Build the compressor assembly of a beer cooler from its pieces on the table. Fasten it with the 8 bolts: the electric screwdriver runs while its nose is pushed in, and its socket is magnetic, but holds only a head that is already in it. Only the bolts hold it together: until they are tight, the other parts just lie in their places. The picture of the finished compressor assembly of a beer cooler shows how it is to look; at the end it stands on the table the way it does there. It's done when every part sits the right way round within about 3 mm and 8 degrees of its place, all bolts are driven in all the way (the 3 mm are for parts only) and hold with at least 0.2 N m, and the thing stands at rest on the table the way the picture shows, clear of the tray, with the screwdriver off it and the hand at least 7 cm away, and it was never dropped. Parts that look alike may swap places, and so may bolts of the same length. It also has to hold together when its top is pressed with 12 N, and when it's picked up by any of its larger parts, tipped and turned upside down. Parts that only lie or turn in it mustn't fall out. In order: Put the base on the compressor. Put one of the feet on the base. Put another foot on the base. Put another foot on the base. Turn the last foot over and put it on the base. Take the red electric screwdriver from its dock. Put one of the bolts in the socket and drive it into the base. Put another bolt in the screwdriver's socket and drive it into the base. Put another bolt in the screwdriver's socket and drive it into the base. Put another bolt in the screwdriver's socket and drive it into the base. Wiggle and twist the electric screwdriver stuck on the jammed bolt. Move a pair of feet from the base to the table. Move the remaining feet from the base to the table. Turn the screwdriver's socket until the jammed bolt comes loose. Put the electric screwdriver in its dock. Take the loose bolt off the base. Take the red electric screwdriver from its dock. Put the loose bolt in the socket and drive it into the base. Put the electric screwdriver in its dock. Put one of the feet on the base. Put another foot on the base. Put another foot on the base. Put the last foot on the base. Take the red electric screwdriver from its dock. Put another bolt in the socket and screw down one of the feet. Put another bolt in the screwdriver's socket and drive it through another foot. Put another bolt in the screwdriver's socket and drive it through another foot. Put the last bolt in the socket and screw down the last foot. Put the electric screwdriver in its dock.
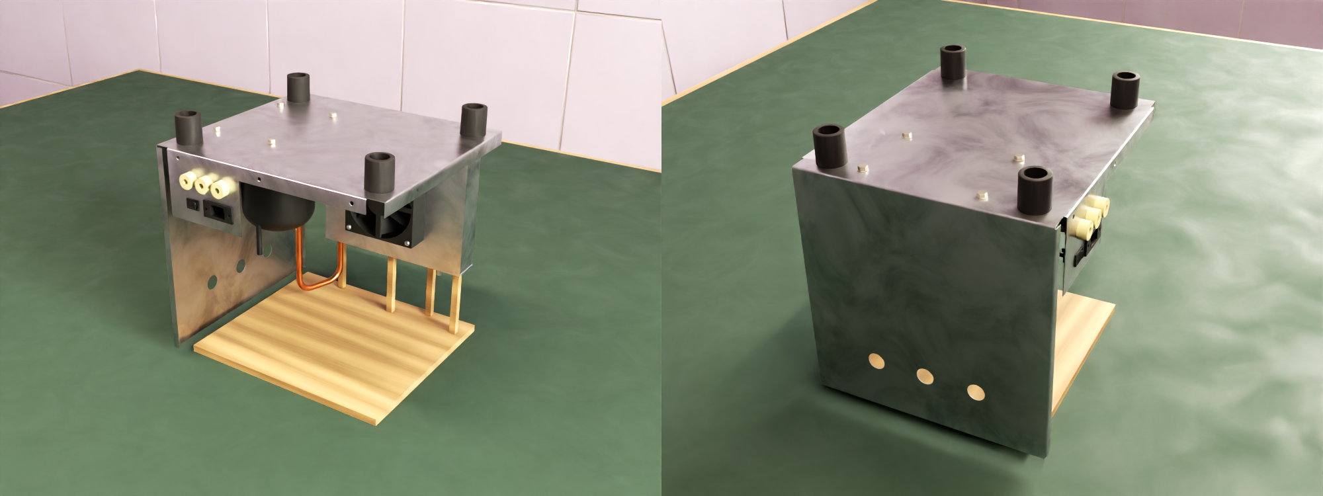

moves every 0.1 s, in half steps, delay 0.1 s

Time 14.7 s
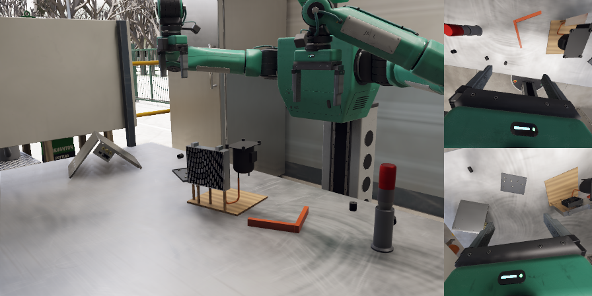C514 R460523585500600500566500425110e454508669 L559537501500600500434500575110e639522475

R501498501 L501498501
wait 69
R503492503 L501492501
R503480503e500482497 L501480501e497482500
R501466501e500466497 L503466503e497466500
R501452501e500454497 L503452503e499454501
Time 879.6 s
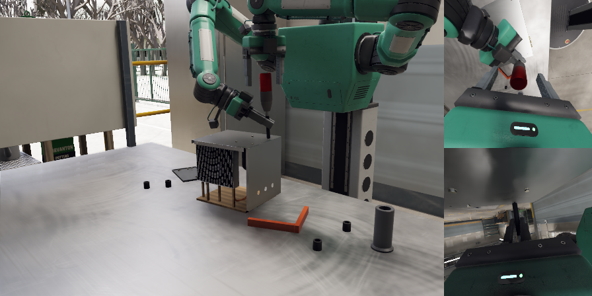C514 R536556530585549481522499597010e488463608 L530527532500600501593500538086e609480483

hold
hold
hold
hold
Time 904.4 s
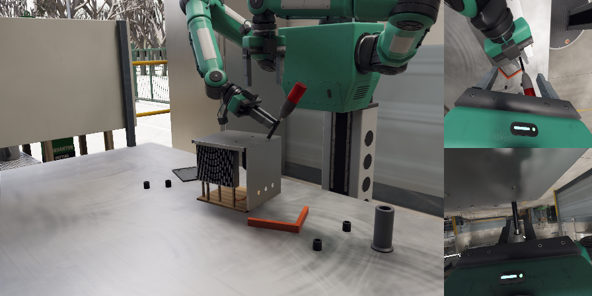C514 R536555529571550451556503583024e480461620 L530527532500600501593500538086e609480483

R499496499499536501500
R499498499499536499500
R499500499499536499500
R500500500499534501500
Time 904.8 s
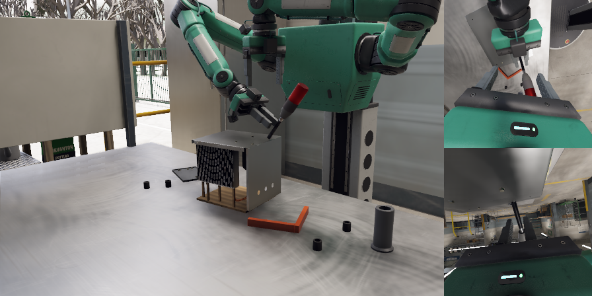C514 R536555528555550433576503565024e466476632 L530527532500600501593500538086e609480483

R497500503500534503500e434686562
R493500501499538501500
R493496498499538501500
R496498498499538501500
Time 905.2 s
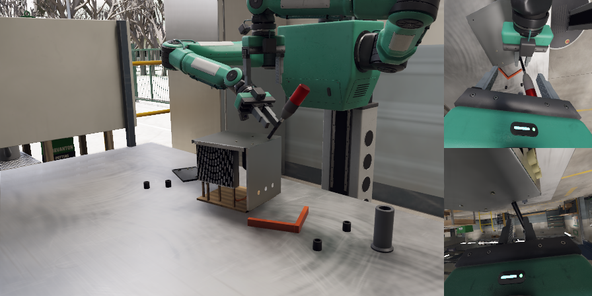C514 R535555528535551421590504542024e457512642 L529527532500600501593500538086e609479483

R497496497497538500500
R497498497497536500500
R496498498499534501500
R499498501499524501500
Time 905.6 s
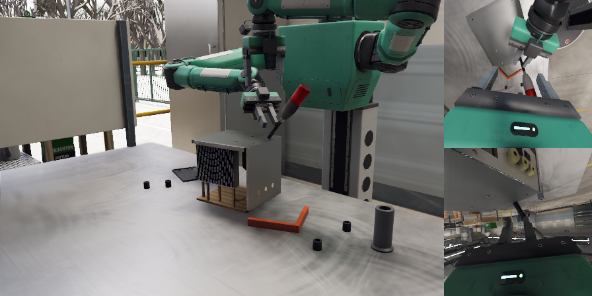C514 R533555527512550414598505517024e460526639 L530527532500600501593500538086e609479483

R501498501
hold
hold
R501498501500500500476
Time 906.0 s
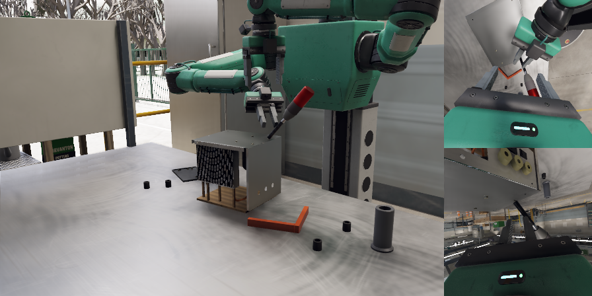C514 R533555527508549413599505512024e460528638 L530527532500600501593500538086e609479483

hold
hold
hold
hold
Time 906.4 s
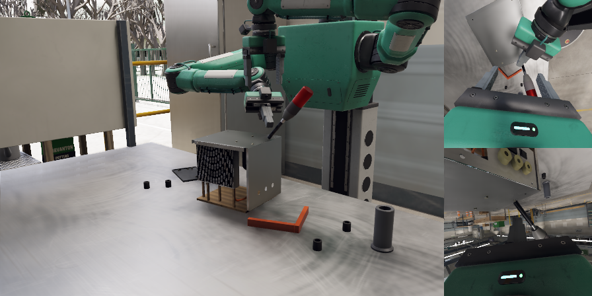C514 R533555527508550414599505512000e460528637 L530527532500600501593500538086e609479483

hold
R503498503500498500500
R504500502500486500500
R505500503500472500500
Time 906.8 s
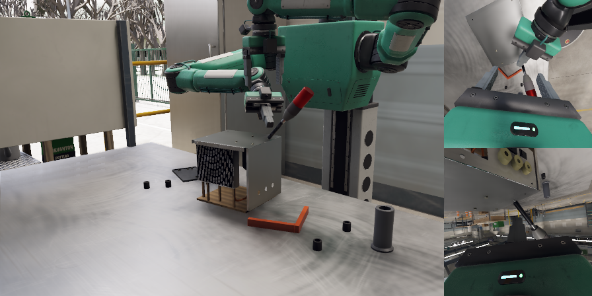C514 R534555527512550414598505517000e460526638 L530527532500600501593500538086e609479483

R504500504500464500500
R504498504500462500500
R505498506500462500500
R507496507500462500500e497388494
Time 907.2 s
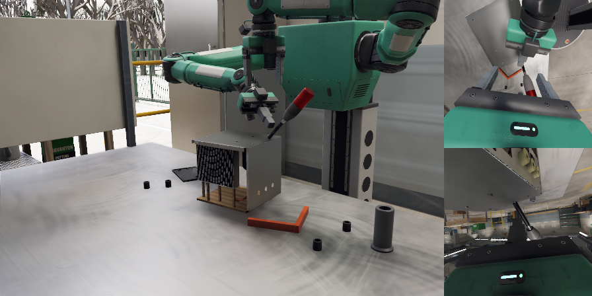C514 R535555528535550421590505543000e457513642 L529527532500600501593500538086e609479483

R508498506500462500500e516348473 Le497506503
R508498503500464500500
R503500503500468500500e576304429
R500490503499466501500e591330424
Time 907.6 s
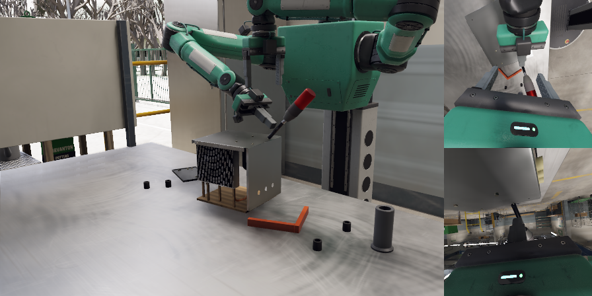C514 R536555528555549432576505565000e464479633 L529527532500600501593500538086e609480483

R504498507500462500500
R504496507501462499500
R504502510503462500500
R505500509501462501500
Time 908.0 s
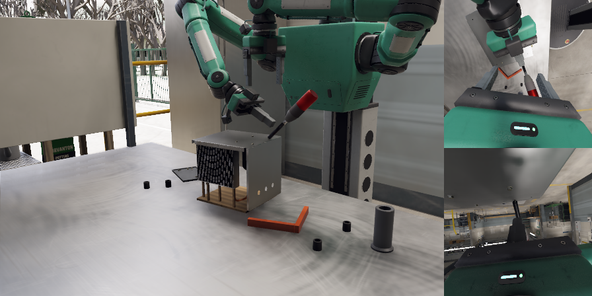C514 R536555530571549450555505583000e479461620 L530527532500600501593500538086e609480483

R505500509500464500500
R505500509500464500500
R504500507500462500500
R502500509500462500500
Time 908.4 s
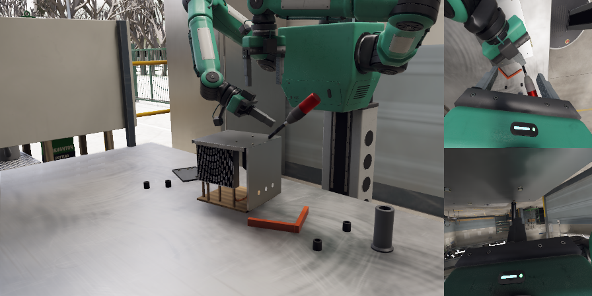C514 R536555531582550472530505595000e485461612 L530527532500600501593500538086e609480483

R501498507500474500500
R501498504
R503498503500498500500
hold
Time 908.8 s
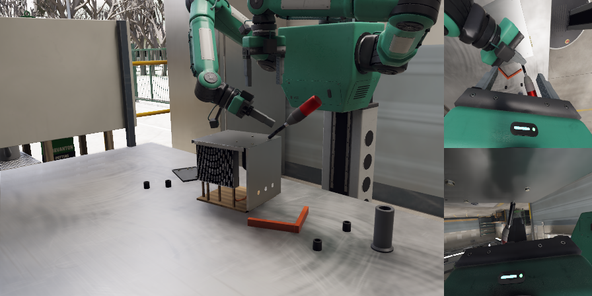C514 R537555532585550482518505598000e487463609 L530527532500600501593500538086e609480483

hold
hold
hold
R500498503
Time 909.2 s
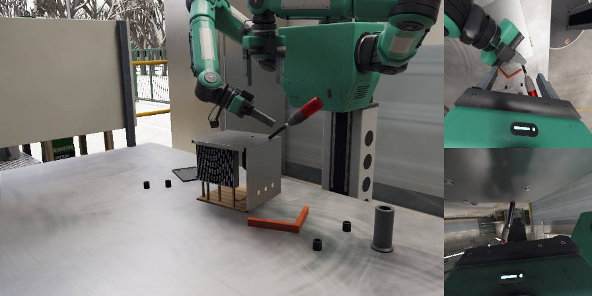C514 R537555531585550482518505598000e487463609 L530527532500600501593500538086e609480483

hold
hold
hold
hold
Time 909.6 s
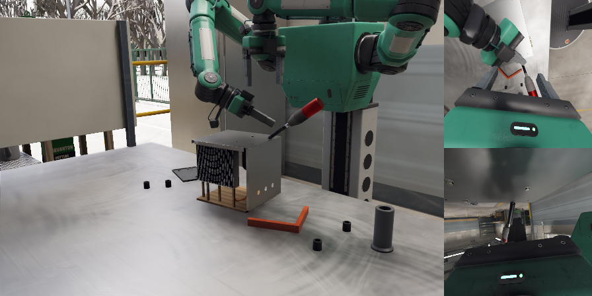C514 R537555531585550482518505598000e487463609 L530527532500600501593500538086e609480483

hold
hold
hold
hold
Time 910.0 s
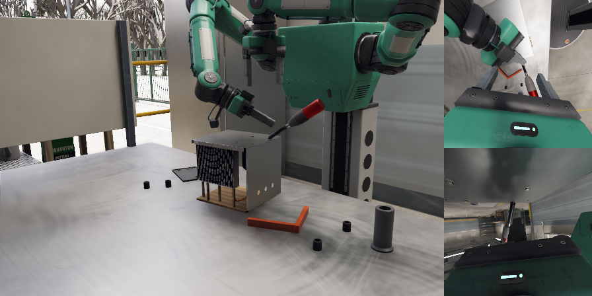C514 R537555531585550482518505598000e487463609 L530527532500600501593500538086e609480483

hold
hold
hold
hold
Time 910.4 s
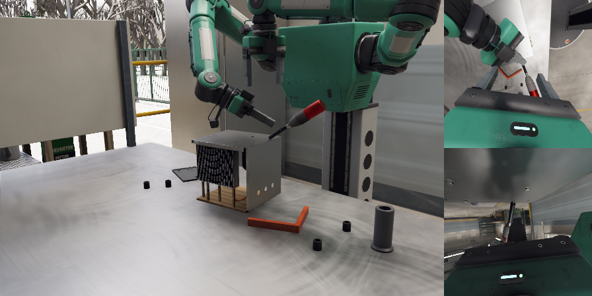C514 R537555531585550482518505598000e487463609 L530527532500600501593500538086e609480483

hold
hold
hold
hold
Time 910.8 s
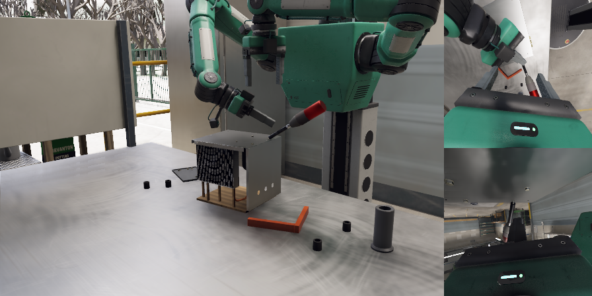C514 R537555531585550482518505598000e487463609 L530527532500600501593500538086e609480483

hold
hold
hold
hold
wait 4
